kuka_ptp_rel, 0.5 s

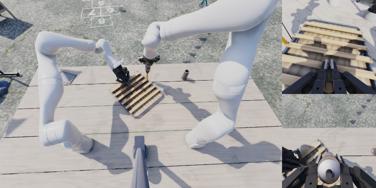R joints 24 25 -19 103 40 39 112, 529 -77 205, 43 0 -90, -1 -100 0, 38. L joints -13 73 -47 73 3 70 110, 478 74 48, -53 -53 -66, -75 65 8, 6. Camera -92 -3 811, 52 -2 -85, -4 -100 0

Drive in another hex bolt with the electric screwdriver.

R: PTP_REL {A1 0.26, A2 0.39, A3 0.32, A4 0.34, A5 0.53, A6 -0.62, A7 -0.64}
R: GRIP(27.8)
L: GRIP(8.4)
